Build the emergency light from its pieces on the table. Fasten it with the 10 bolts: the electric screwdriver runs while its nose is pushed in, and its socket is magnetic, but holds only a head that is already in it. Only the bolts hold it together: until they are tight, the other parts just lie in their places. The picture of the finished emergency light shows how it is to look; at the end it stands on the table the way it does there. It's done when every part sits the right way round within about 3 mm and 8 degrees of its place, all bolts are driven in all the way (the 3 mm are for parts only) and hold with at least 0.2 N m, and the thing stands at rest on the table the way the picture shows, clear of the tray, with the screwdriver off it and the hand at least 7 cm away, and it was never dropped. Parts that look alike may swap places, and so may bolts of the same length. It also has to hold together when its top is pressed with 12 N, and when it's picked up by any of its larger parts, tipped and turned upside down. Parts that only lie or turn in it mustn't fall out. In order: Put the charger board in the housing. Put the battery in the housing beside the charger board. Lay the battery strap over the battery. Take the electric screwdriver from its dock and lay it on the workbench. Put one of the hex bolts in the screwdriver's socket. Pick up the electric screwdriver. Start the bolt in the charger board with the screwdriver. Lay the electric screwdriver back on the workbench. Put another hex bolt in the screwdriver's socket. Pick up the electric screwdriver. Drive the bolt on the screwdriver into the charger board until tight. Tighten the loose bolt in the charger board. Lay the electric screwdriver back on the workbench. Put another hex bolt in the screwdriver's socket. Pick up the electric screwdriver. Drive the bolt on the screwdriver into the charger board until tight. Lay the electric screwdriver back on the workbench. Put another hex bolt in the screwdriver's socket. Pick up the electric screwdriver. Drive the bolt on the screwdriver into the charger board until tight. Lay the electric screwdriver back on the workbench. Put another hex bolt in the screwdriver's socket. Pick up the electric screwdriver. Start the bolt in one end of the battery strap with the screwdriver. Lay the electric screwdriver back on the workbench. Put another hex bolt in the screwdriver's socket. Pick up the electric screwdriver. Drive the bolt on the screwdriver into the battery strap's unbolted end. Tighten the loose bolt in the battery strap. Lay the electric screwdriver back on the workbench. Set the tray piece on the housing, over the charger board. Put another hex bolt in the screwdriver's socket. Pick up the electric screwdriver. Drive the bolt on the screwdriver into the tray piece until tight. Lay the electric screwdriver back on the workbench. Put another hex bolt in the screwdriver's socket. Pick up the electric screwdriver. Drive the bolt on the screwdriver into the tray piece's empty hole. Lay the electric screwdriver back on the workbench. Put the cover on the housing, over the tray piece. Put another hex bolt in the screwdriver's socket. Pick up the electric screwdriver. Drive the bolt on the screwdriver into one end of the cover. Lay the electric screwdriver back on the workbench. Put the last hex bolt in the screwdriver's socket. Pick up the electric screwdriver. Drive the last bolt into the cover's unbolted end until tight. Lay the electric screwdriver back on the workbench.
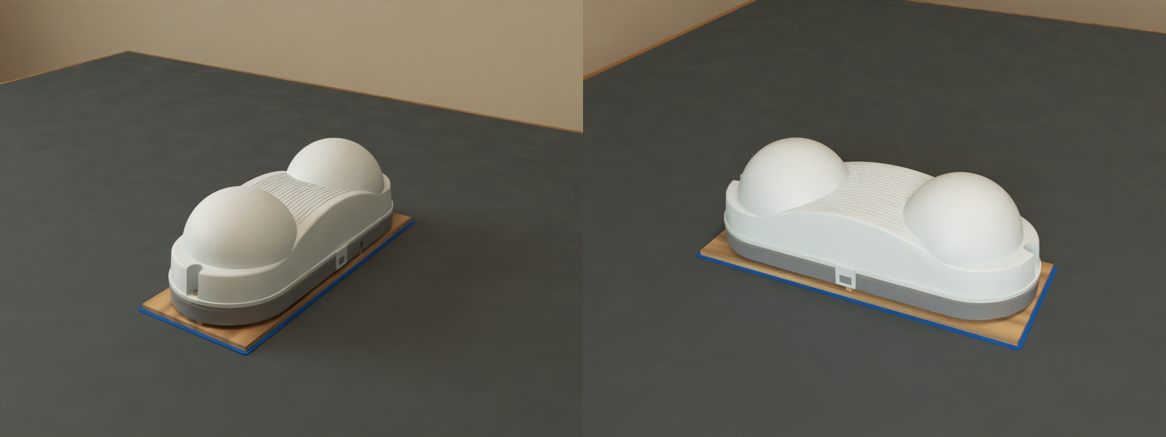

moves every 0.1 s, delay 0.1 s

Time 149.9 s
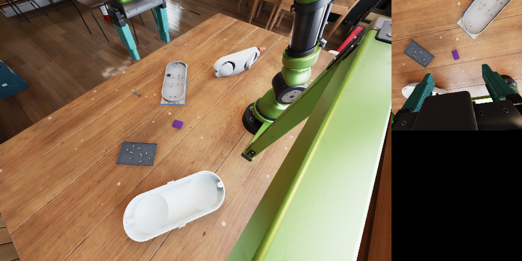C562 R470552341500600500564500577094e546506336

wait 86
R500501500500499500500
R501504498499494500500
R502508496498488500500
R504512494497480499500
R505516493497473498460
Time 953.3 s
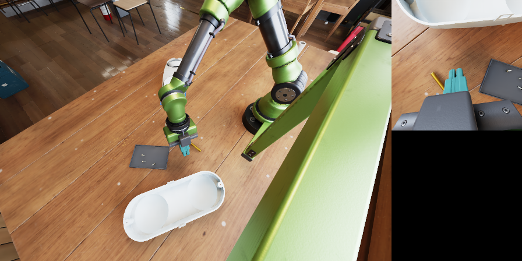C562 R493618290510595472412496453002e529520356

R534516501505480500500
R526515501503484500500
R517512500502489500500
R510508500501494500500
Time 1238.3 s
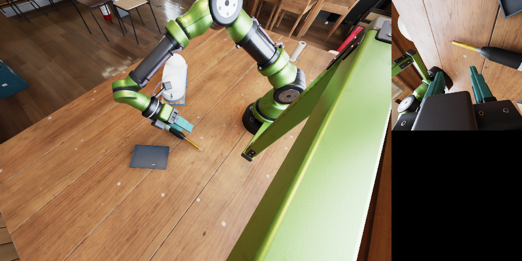C562 R490608311569572490439565545050e514534348

R489503507516524487500
R489504507516523487500
R489506507517523487500
R489507507517524488500
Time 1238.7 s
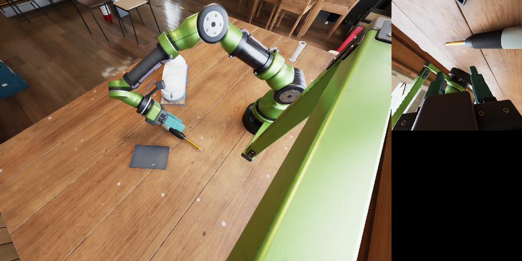C562 R485610314577560480475558578050e508542347

R488508506517524488500
R488509506517524487500
R488511506516524487500
R487513507516523488500
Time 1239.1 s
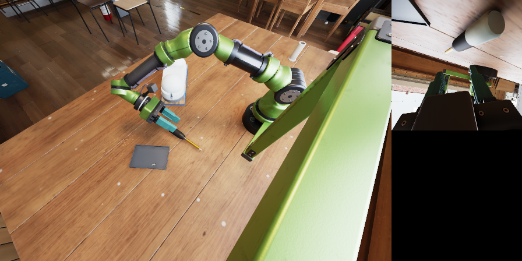C562 R480613317579552466517535592050e505550347

R488513507515521489500
R490513506513519490500
R492511504510515492500
R494509503507510495500
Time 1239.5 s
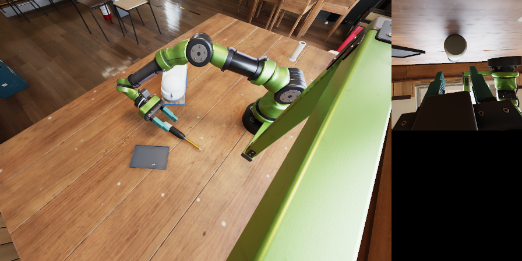C562 R475619320574547452551509586050e503557348

R497505501504505498500
R499502500
hold
hold
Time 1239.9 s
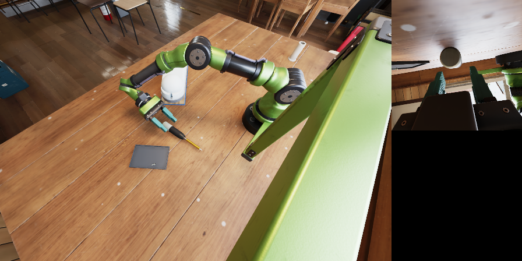C562 R473621321571547448559500581050e502559348

hold
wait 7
R501501500
R503504498
R507508495
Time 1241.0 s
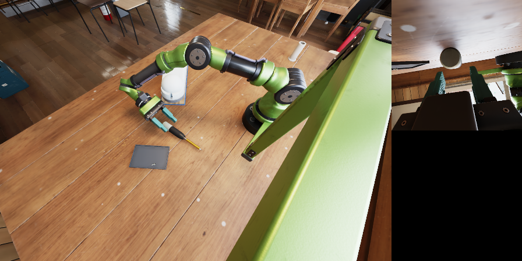C562 R474622321571547448559500581050e502559348

R510512492
R511513491
R512511491
R510508493e501496502
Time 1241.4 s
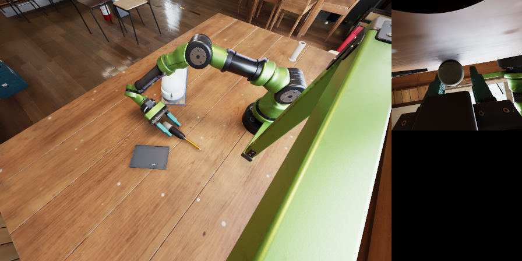C562 R478627317571547448559500581050e502557347

R507505495
R504503497
hold
hold
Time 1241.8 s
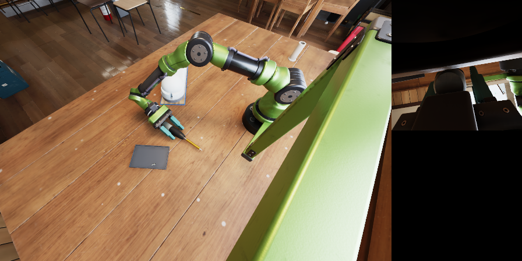C562 R481629315571547448559500581050e503556347

R500500500500500500460
R500500500499500500460
R500500500499500500460
R500500500500500500460
R500500500501500500490
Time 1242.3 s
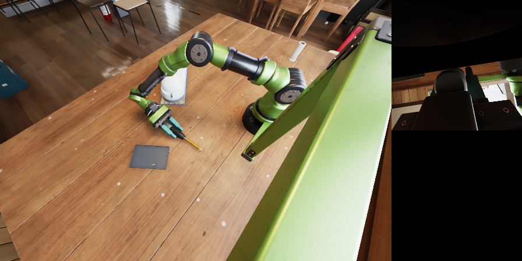C562 R481629315571547447559501581034e503556347

R500500500500500500490
R500500500500500500490
hold
hold
hold
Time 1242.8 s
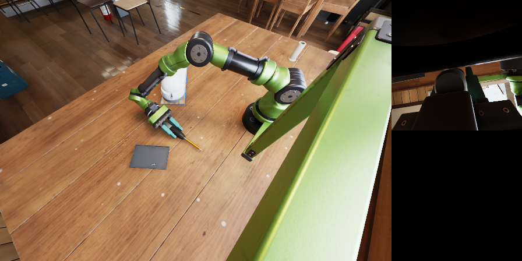C562 R481629315571547448559500581034e503556347

hold
hold
hold
hold
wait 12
